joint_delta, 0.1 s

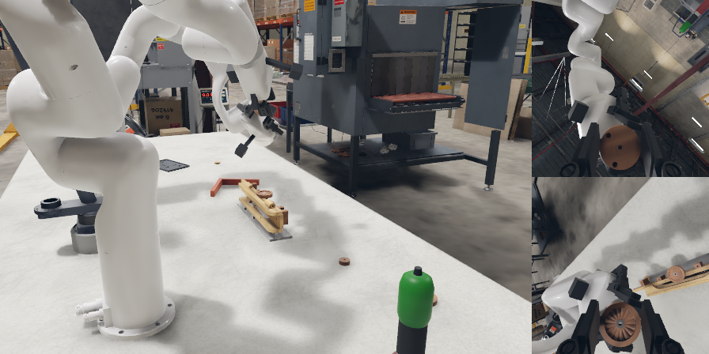R joints 48 -27 -7 147 2 18 73, 412 -19 1069, 46 48 -75, -39 -65 -65, 42. L joints 2 28 7 124 87 113 65, 409 20 1029, -35 -86 37, 69 -51 -52, 41. Camera 37 -1019 1201, 34 90 -29, 94 -35 -1

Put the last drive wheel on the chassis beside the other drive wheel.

R500500500500500500500495 L500504501498500503496515
